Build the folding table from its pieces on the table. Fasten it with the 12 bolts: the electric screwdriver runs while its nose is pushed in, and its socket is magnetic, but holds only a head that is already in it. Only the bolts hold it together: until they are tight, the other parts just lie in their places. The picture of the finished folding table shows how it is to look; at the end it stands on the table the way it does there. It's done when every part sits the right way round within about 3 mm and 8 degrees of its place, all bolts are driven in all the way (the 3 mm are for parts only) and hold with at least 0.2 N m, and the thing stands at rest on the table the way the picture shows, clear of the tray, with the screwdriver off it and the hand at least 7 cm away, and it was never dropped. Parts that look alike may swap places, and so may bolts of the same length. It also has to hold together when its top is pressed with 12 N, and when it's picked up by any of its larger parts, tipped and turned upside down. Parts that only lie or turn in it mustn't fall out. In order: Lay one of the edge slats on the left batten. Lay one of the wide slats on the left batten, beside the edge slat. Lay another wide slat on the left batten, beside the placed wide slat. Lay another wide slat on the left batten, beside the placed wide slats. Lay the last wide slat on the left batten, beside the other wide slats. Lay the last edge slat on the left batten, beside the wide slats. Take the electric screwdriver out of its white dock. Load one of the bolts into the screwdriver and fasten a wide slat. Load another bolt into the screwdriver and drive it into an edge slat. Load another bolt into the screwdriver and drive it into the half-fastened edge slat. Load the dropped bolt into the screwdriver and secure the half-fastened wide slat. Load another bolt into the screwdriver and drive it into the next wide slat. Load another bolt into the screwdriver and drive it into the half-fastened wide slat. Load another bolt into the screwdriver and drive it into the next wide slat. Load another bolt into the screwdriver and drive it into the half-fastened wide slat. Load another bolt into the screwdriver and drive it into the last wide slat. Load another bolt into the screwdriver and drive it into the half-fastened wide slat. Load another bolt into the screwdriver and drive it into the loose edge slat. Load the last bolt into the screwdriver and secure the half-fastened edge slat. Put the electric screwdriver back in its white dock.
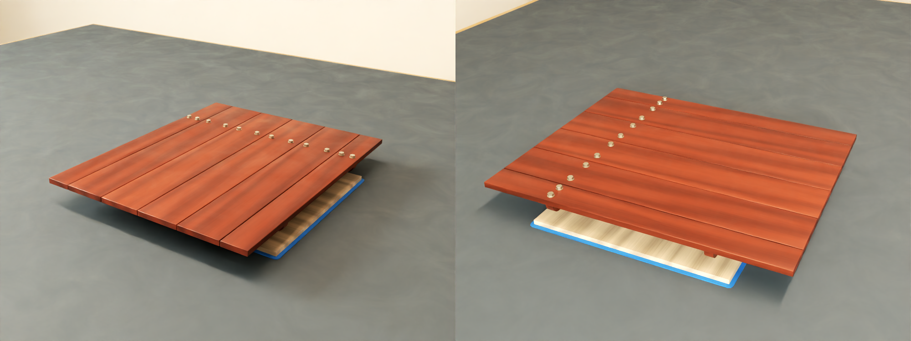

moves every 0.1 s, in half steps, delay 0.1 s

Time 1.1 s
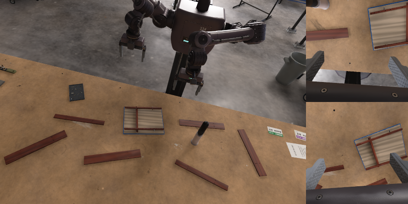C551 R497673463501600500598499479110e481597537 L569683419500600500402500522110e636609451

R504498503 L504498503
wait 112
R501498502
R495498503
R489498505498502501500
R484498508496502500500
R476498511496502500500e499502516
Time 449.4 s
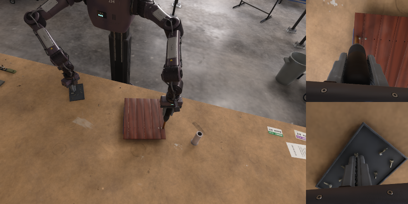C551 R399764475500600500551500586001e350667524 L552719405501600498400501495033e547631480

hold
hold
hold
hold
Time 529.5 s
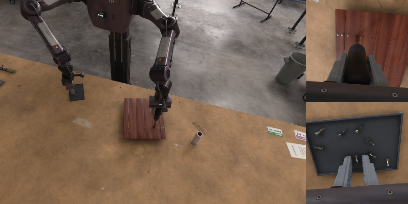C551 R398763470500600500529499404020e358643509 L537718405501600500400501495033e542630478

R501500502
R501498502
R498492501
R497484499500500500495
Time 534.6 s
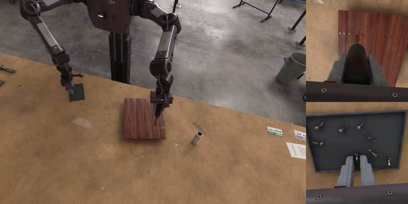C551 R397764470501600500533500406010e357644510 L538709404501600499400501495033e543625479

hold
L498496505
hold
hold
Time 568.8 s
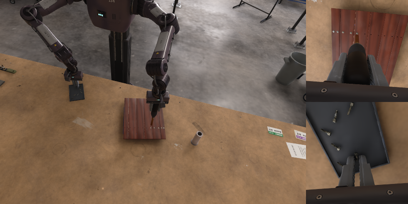C551 R401764485501600500400501496007e347660524 L533709404500600500400500494033e540625477

R498502501500500500503
R496502502500500500497
hold
R496502502498500501490
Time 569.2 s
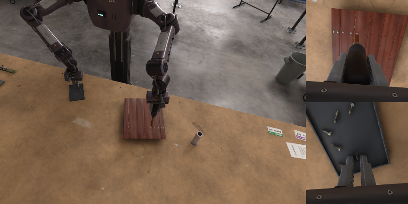C551 R401764485501600500400501496010e347660524 L533709404500600501400500494033e540625477

hold
hold
hold
hold
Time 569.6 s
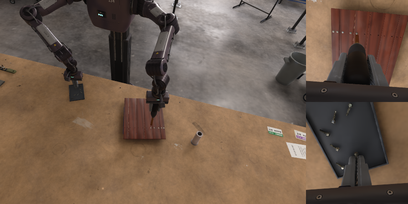C551 R401764485500600500400500496001e347660524 L532709404500600501400500494033e540625477

hold
hold
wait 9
L496496506
R501496502 L487496510500502500500
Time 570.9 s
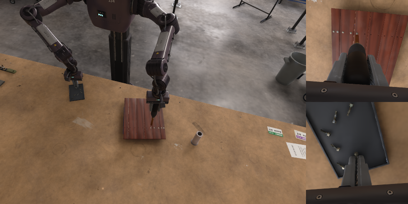C551 R401764485500600500400500496001e347660524 L532709404500600501400500494033e541625477

R504488500498498496500 L473494517501506502500
R515478489493490490500 L449494528503510505500
R530474475485478483500 L429494538503514507500
R552480456473466471500 L416496546504518509500e499494503
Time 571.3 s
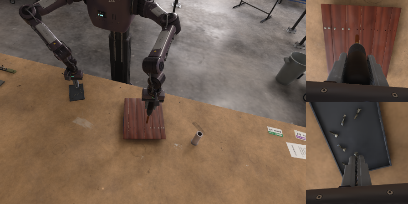C551 R405760482508600494401507487001e345659525 L522709409497600502400497502033e543624479

R568488442462456462500e482504522 L408496550505518511500
R578492435456452459500 L407494550505518511500
R581490429450452459500 L407494550503520512500e488488497
R585492427441454464500 L405498551503520512500
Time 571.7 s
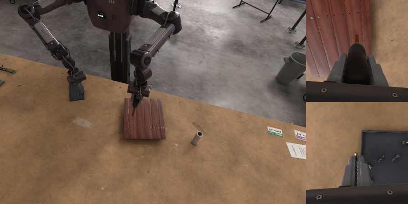C551 R422758467541587473417523449001e343661530 L501709419489599506402488516033e544622480

R588488428435456464500 L404496549503518512500e480496490
R582488435436462468500 L408498548503518512500
R570488443441468473500 L411498546503518512500
R550492461454478482500 L409496547503518512500
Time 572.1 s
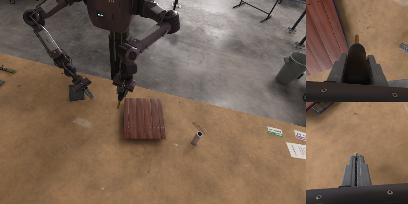C551 R441756451571554455443506418001e349671528 L478709431481597512407478531033e541622478

R531494477471488489500 L407494546503518512500e467504487
R514496491486496493500 L410496544501516513500
L421500539501514511500
R499500503 L440510532502510508500
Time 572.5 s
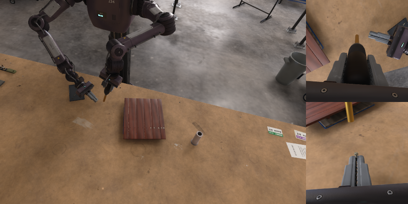C551 R443755449575546452446500416001e352675527 L459710440475596515414471541033e535624476

R501500502 L460518523501506506500
L479516512
L494510505
L500504504
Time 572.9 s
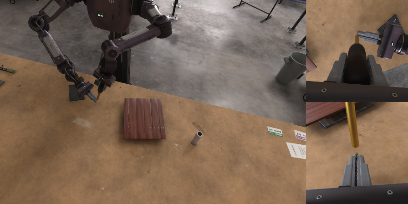C551 R443755449575547452446500416001e352675527 L455713442473595516415469542033e532626474

hold
L501498502500502500500
hold
L501496502
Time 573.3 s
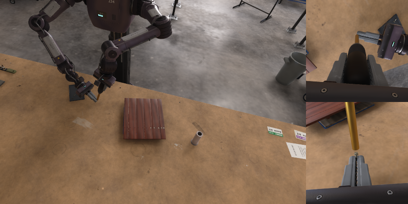C551 R443755449575547452446500416001e352675527 L455714442473595516415469543033e532627474

hold
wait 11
L500498504
L498500505
L498502505
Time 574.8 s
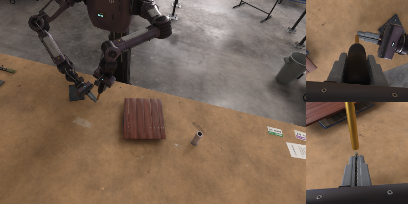C551 R443755449575547452446500416001e352675527 L455714442473595516415469543033e532627474

L497502504
L497504504
L500504504
L501502506
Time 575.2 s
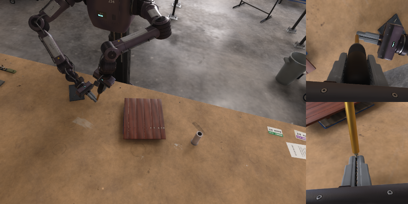C551 R443755449575547452446500416001e352675527 L454715442473595516415469543033e532628474

R501496502
L503498505498508501500
L504498503495522504500
L502500499494528505500
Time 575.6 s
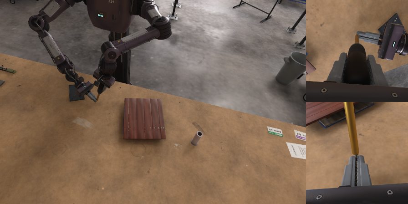C551 R443755449574547453446500416001e352675527 L454715443473595516418469548033e532627474

L499500498491530504500
L496498502491530504500
L496498502491530504500
L495498504491530504500
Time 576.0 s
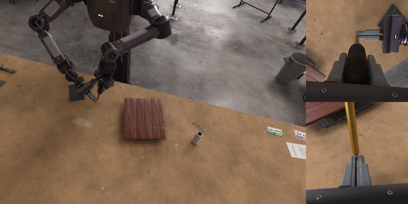C551 R443755449574547452446500416001e352675527 L454716442473595517432469567033e531626474

L496496506490530507500
L499498507490530507500
L499498507493528508500
L501498506493528508500
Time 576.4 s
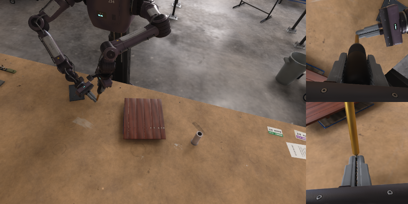C551 R443755449574547452446500416001e352675527 L454715442474595516451473583033e531625474

L501498506493530508500e493490499
L500500504491540509500
L499502503487552510500
L498502501484564512500
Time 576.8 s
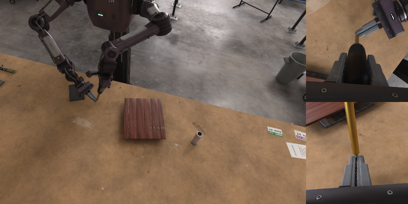C551 R443755449575547453446500416001e353674527 L454716443473595516484479596033e530622474

L498498501482572513500
L499498503480574514500e484478503
L500496504478576515500
L500496504478574515500
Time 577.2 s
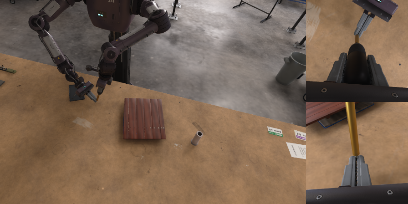C551 R443755449574547452446500416001e352675527 L454716442474595516540495591033e528617475

L500496504480570514500e493498499
L500498504485554509500
L499500503492532506500
L499500503497514504500
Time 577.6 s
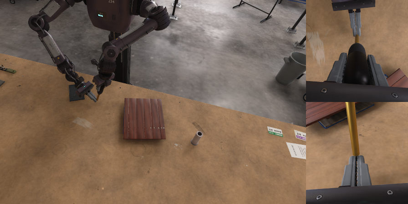C551 R443755449574547452446500416001e352675527 L454716442474595516573509568033e527616475

hold
hold
hold
hold
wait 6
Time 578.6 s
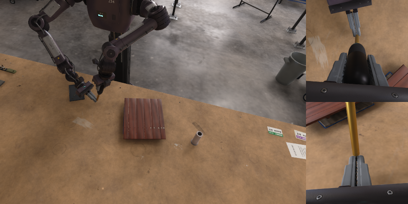C551 R443755449574547452446500416001e352675527 L454716442474595516574509567033e527616475

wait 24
R501498502498500501515
R501498502498500501511
hold
hold
hold
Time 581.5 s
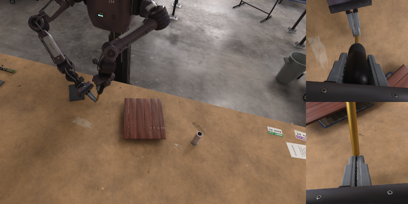C551 R443755449574547452446499416012e352675527 L454716443474595516574509566033e527616475

hold
hold
R498498505 L503490501
R494494505 L505486497
R488486508502500499500 L513480494501492497500
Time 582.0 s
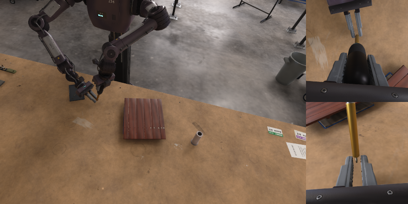C551 R443755449574547452446500416012e351674528 L454715442473595516574509566033e527616476

R483480515504500500500 L524476489505482496500
R472476520516508501500 L537480480507468492500
R461478520531516505500 L550486474507456488500
R457490520546526509500 L555490472507450488500
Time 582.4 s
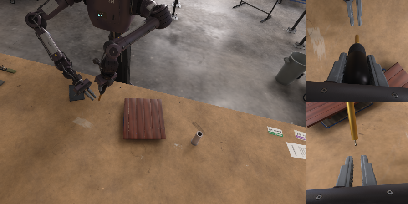C551 R438751452572552454442507419012e345669531 L460712438475596515561503580033e531615477

R453502522558536510500 L556494469509446487500
R447510525564544514500 L559498470508444485500
R444514526565550516500e502472477 L559498470508442485500
R441514525560556520500 L560496472507440488500e506506499
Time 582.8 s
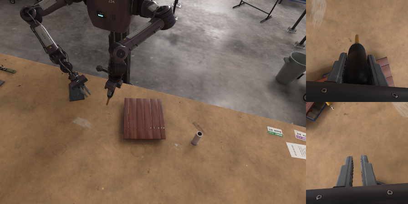C551 R427752457554576464421532448012e343662530 L473711431480597512522493597033e535617477

R439512524558560524500 L560494472507440486500
R438508527555564527500 L562494471505440487500
R437508530550568532500 L559496470506440489500
R444508526539564532500 L559494470506440489500
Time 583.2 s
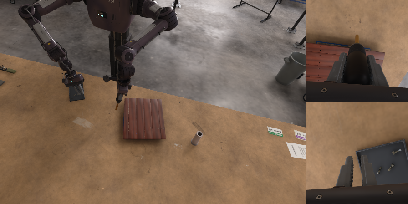C551 R413754462525595483404526505012e348659522 L487711424485599509474488596033e538618478

R453506522531554529500 L559494470503440488500
R466504516522540523500 L562494471501440488500
R481502511511524515500 L562494471502440490500e494506496
R491500509506512508500 L562494471502438490500
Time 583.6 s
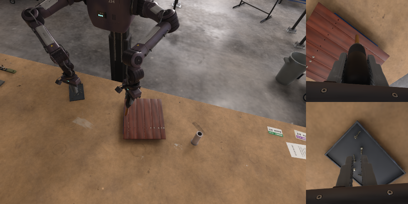C551 R404756466503600498410503543012e354660517 L500710416490599505432489573033e540620478

L559492470499440489500
L557496471500442491500
L553496473498444492500
L552496474498444492500
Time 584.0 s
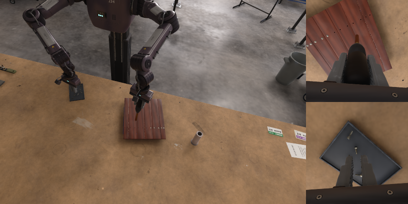C551 R403756467500600500411500546012e354660516 L514710409495600503406495534033e539623477

L551496476497446493500
L540502481497458495500
L526508490498472496500
L512508497499484498500
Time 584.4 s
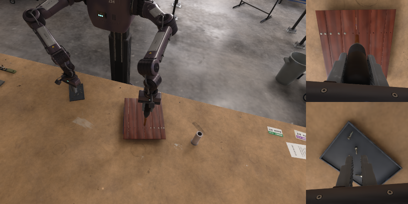C551 R403756467500600500411500546012e354660516 L525712403500600500400500497033e537626476

L504506503
L500500504
L498496505499500498500
L498496505
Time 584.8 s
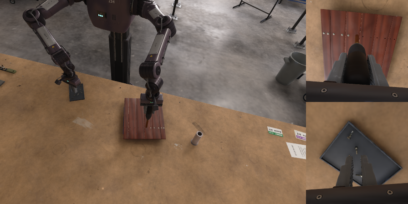C551 R403756467500600500411500546012e354660516 L525713402500600500400500494033e537627476

hold
hold
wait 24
R498502501 L498498510
R497508499500502500500 L498500514
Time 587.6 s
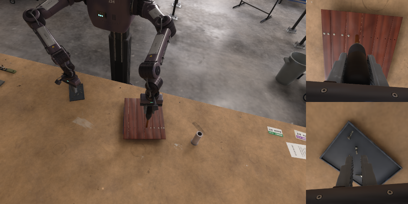C551 R403756466500600500411500546012e355660516 L525713402501600500400501494033e537627476

R497514499500506500500 L499500512
R497520499500508500500 L499500507
R496522500 L500500504
R496518500499502498500 L500500504
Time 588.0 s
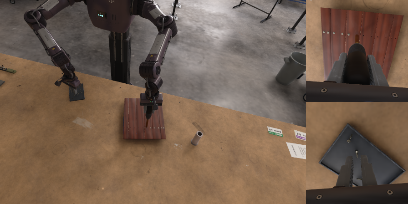C551 R403760466500600500413500550012e356662515 L525714404501600500400501494033e538627476

R497514499499502498500 L498500505
R499510503 L498500505
R500508504 L498502505
hold
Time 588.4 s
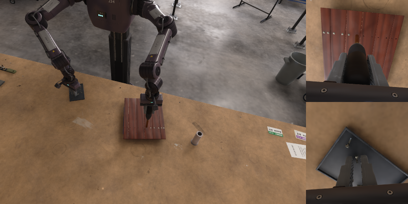C551 R402763465501600500414501551012e357663516 L525714404501600500400501494033e538628476

R501502502
hold
hold
hold
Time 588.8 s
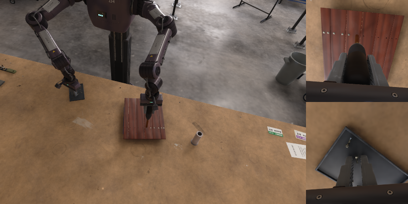C551 R403763465501600500414501551012e357663516 L525714404501600500400501494033e538628476

hold
hold
hold
L498500505
L498498505
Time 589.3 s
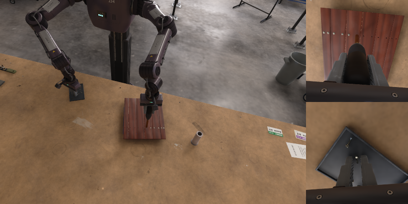C551 R403763465501600500414501550012e357663516 L525714404501600500400501494033e538628476

hold
L497498508
hold
L496496506
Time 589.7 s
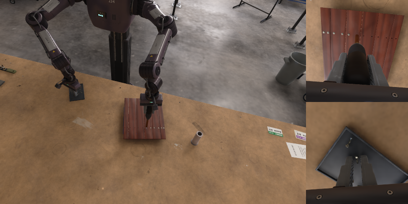C551 R403763465501600500414501550012e357663516 L525715404501600500400501494033e539628476

hold
L494494507
L496496506
L501498502501500502500
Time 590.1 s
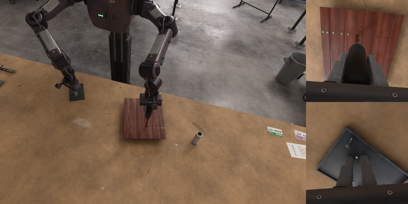C551 R403763465501600500414501550012e357663516 L525715404501600500400501494033e539627476

hold
L500498504
hold
hold
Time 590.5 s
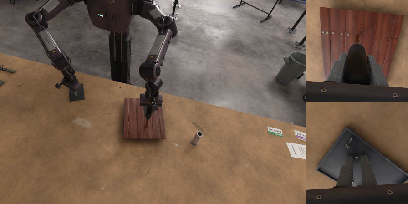C551 R403763465501600500414501550012e357663516 L525715404500600500400500494033e539628476

hold
hold
hold
hold
